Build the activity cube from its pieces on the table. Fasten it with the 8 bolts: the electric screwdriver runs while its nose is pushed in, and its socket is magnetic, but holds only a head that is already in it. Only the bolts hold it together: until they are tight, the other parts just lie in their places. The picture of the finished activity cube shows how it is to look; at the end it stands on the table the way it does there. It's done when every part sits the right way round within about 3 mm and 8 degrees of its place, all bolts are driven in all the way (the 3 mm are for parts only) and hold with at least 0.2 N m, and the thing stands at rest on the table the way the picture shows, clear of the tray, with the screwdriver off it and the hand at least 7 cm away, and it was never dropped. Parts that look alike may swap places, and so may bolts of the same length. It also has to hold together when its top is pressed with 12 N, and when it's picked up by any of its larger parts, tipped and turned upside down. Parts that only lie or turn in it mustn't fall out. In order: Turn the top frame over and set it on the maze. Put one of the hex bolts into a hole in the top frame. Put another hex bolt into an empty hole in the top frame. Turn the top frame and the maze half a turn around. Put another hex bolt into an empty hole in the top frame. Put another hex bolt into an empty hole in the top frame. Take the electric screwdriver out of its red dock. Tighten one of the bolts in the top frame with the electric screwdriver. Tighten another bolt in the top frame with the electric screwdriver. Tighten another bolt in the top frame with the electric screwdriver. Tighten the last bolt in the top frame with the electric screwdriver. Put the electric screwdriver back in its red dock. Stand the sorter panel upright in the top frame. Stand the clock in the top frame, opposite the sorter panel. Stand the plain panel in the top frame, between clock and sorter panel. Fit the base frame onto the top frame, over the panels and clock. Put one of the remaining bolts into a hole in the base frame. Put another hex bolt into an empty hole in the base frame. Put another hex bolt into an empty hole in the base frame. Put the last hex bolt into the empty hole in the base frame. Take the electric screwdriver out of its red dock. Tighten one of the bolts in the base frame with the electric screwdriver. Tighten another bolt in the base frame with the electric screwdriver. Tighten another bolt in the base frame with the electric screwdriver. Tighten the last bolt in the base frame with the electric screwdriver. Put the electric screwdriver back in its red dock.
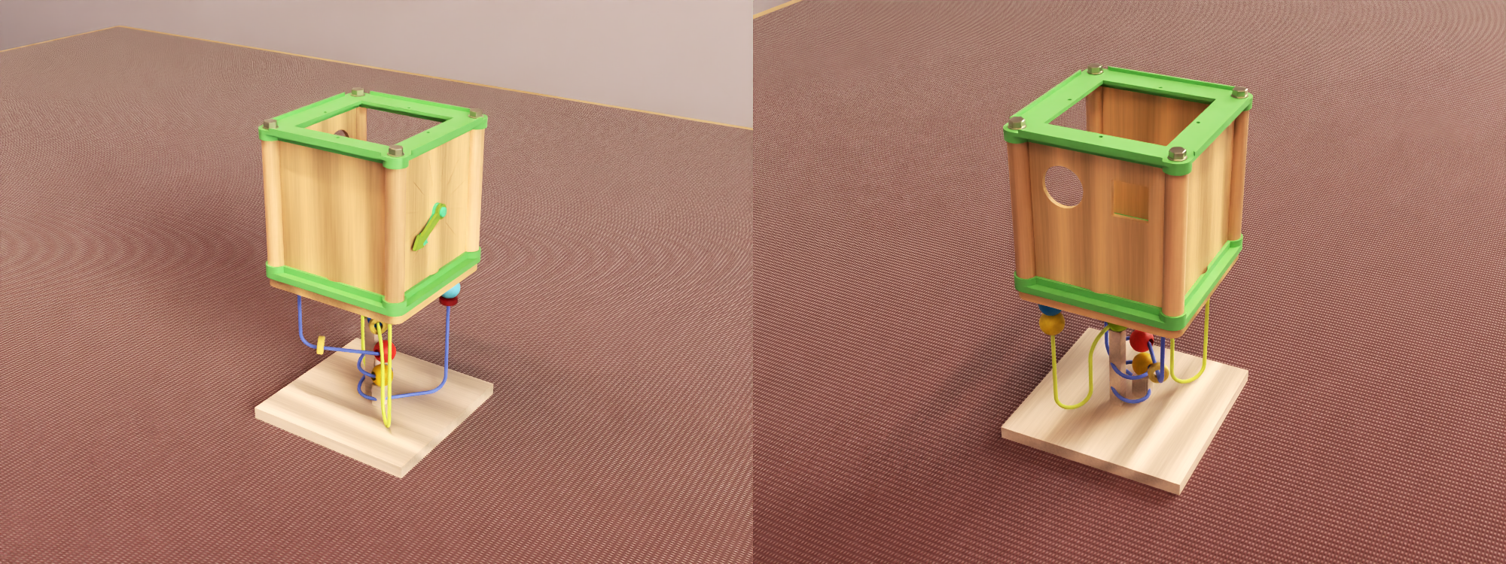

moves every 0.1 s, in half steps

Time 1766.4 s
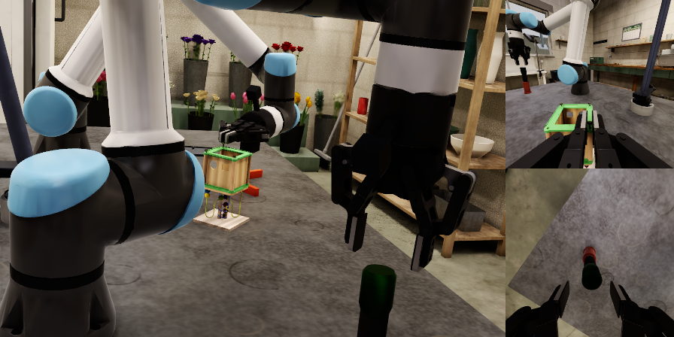C515 R541556388500600500416500554059 L494569559454505411411500546006

hold
hold
hold
hold
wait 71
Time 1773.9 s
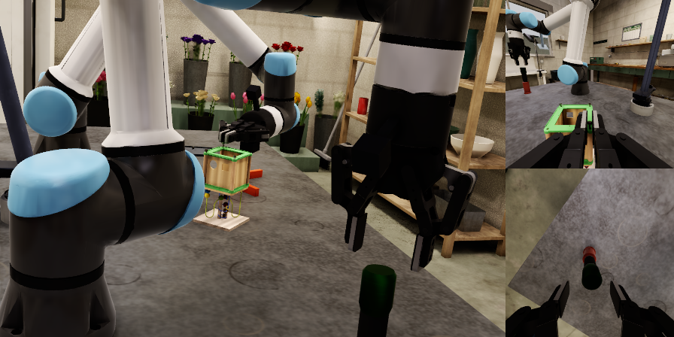C515 R541556388500600500416500554059 L494568558454504411411500546006

L500500500500502500500
L498500501500506500500
L498500501500508500500
L500502500500506500500
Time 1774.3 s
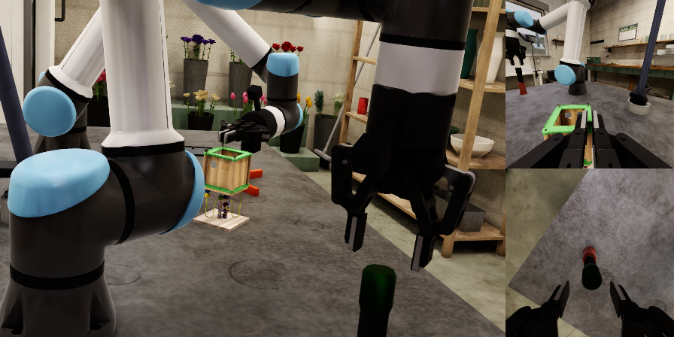C515 R541556388500600500416500554059 L493568559451505413413500549006

hold
L500500500
hold
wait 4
L500502500500498500500
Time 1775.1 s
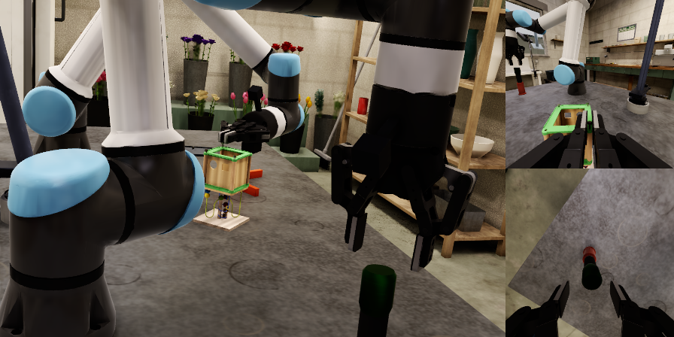C515 R541556388500600500416500554059 L493569558450505413413500550006

hold
L500502500
L500502500
L500504500
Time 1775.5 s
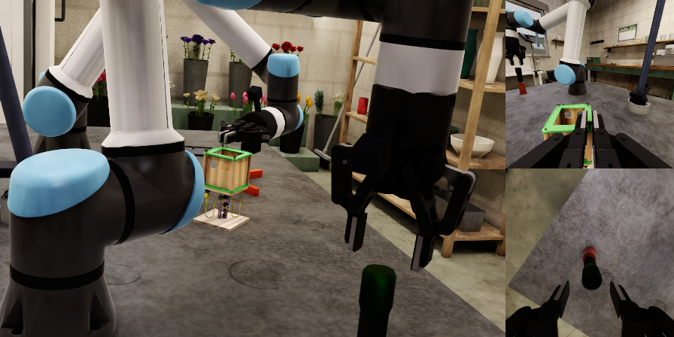C515 R541556388500600500416500554059 L493569559451504413413500549006

hold
L499504498
hold
L498502496
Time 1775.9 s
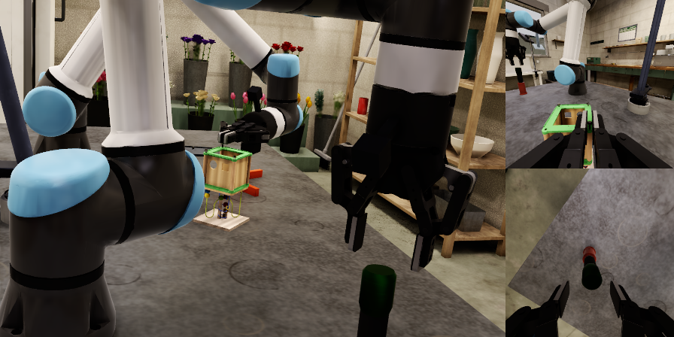C515 R541556388500600500416500554059 L493569558451504413413500549006

hold
hold
hold
L499502498
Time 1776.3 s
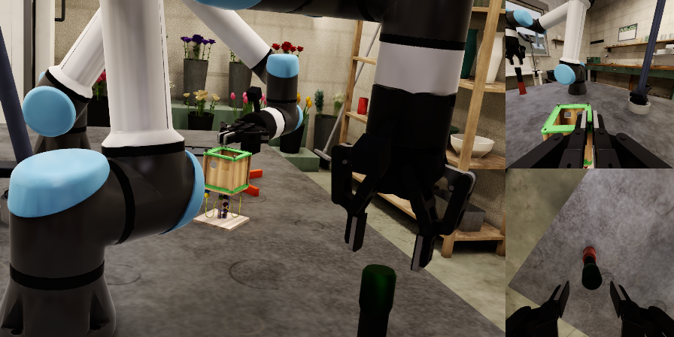C515 R541556388500600500416500554059 L493569558451505413413500549006

hold
hold
L500502500
L501502502
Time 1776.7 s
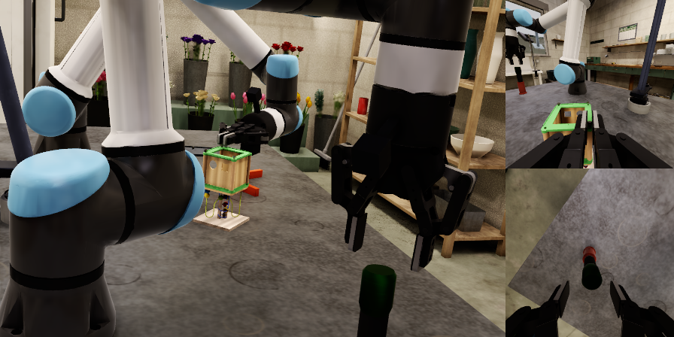C515 R541556388500600500416500554059 L493570558451505413413500549006

L501502502
L501502502
L500502500
L500502500
